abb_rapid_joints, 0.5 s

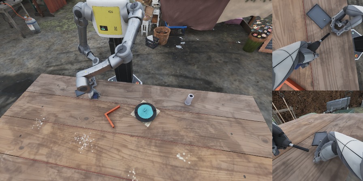R joints -3 21 -54 109 -44 -76 140, 481 -124 9, 61 35 -71, 49 -87 -1, 0, tips 19 44 122, 20 57 123, 7 47 73, -11 45 65. L joints 71 11 -81 61 88 -88 0, 579 9 60, -49 61 -62, -17 63 76, 0, tips 24 -80 122, 25 -82 100, 6 -52 84, -12 -40 78. Torso joints 764. Base. Camera 1152 409 870, -62 -12 -78, -16 99 -2
T_ROB_R: MoveAbsJ [-3.1,21.1,-54.2,108.8,-44.3,-75.7,139.5], vmax, fine, tool0;
T_ROB_R: g_MoveTo 0.0;
T_ROB_R: Set_thumb [18.6,44.3,122.5];
T_ROB_R: Set_index [19.5,56.6,123.3];
T_ROB_R: Set_middle [7.1,47.1,72.7];
T_ROB_R: Set_ring [-10.7,44.9,64.8];
T_ROB_L: MoveAbsJ [71.5,11.3,-81.0,61.2,88.2,-87.8,0.0], vmax, fine, tool0;
T_ROB_L: g_MoveTo 0.0;
T_ROB_L: Set_thumb [24.5,-80.1,122.0];
T_ROB_L: Set_index [25.2,-82.3,100.3];
T_ROB_L: Set_middle [6.0,-52.0,83.6];
T_ROB_L: Set_ring [-12.0,-39.9,78.0];
Set_torso [764.4];
Set_base [0.0,0.0,0.0];

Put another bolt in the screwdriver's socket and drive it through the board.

T_ROB_R: g_MoveTo 0.3;
T_ROB_R: Set_thumb [17.6,47.4,121.5];
T_ROB_R: Set_index [20.5,53.6,122.3];
T_ROB_R: Set_middle [7.1,47.2,72.8];
T_ROB_R: Set_ring [-10.6,44.8,64.9];
T_ROB_L: MoveAbsJ [71.5,11.6,-80.9,61.5,88.2,-87.6,0.1], vmax, fine, tool0;
T_ROB_L: Set_thumb [28.1,-95.8,109.2];
T_ROB_L: Set_index [24.6,-76.9,99.0];
T_ROB_L: Set_middle [5.8,-51.2,78.8];
T_ROB_L: Set_ring [-12.5,-41.7,72.6];
Set_base [0.0,-0.1,0.0];
